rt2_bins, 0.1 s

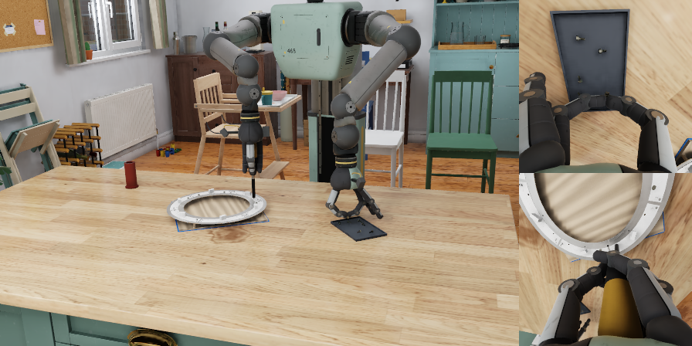R 592 78 125, 8 6 -99, -86 -50 -10, 21, tips 0 -3 143, 23 -8 140, 0 36 147, -23 -8 141. L 595 406 27, 8 7 -99, 76 -65 2, 0, tips 0 9 128, 23 -89 140, 0 -5 130, -23 -91 139. Base. Camera 1987 1096 622, -78 -56 -28, -57 82 -4

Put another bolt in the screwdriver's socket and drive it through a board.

0 128 128 128 128 128 128 243 128 128 128 128 128 128 128 128 128 128 128 128 128 128 128 128 128 128 255 128 128 128 128 129 129 128 128 128 128 131 129 128 128 128
